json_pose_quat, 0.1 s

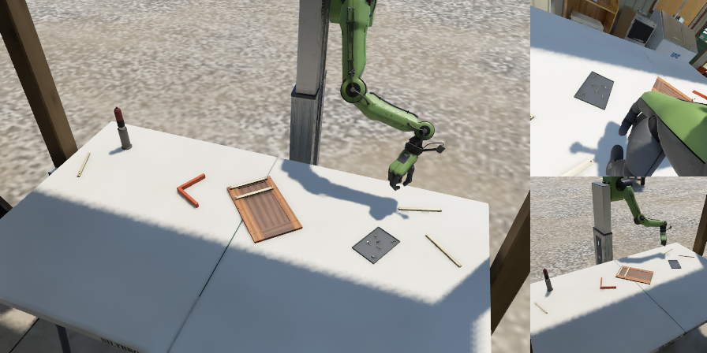R 346 -513 102, 10 -5 -99, -65 -76 -3, 8, tips 18 31 107, 18 63 108, 6 44 74, -10 40 66. Base. Camera 231 -1817 1197, -23 73 -65, 96 29 -1
{"arm": {"position": [0.346, -0.513, 0.102], "rotation": [0.007, 0.936, -0.348, 0.057], "gripper": 0.008, "thumb": [0.018, 0.031, 0.107], "index": [0.018, 0.063, 0.108], "middle": [0.006, 0.044, 0.074], "ring": [-0.010, 0.040, 0.066]}, "base": [0.000, 0.000, 0.000]}

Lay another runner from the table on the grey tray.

{"arm": {"position": [0.339, -0.519, 0.101], "rotation": [0.014, 0.933, -0.356, 0.056]}, "base": [0.000, 0.000, 0.096]}
